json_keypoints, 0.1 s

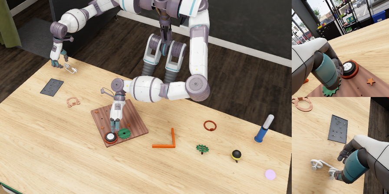R 357 -571 832, -36 6 -93, 91 -21 -36, 35, tips 21 30 153, 30 85 154, 6 86 155. L 693 17 820, 32 7 -95, -82 -48 -31, 0, tips 30 -55 100, 26 -60 154, 8 -55 93. Base. Camera 1550 543 2149, -64 -26 -72, -43 90 5
{"right": {"points": [400.3, -578.5, 943.4, 332.6, -565.2, 841.5, 382.2, -576.6, 821.7], "thumb": [21.3, 30.5, 152.9], "index": [29.9, 85.3, 154.4], "middle": [5.7, 85.7, 154.7]}, "left": {"points": [654.7, 8.5, 933.6, 684.5, 12.7, 817.0, 700.9, 22.3, 823.3], "thumb": [30.0, -54.6, 99.7], "index": [25.7, -60.1, 153.8], "middle": [8.3, -54.6, 92.8]}, "base": [0.0, 0.0, 0.000]}

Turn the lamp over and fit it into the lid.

{"right": {"points": [400.2, -578.6, 942.9, 332.7, -565.4, 840.9, 381.8, -576.6, 821.3], "thumb": [21.7, 30.8, 152.7], "index": [29.8, 84.8, 154.5], "middle": [5.7, 85.3, 154.9]}, "left": {"points": [651.8, 8.2, 924.9, 683.9, 12.4, 808.9, 700.4, 21.6, 815.6], "thumb": [29.7, -54.9, 99.9], "index": [25.7, -59.3, 153.8], "middle": [8.3, -54.6, 92.7]}, "base": [0.1, -0.1, 0.000]}
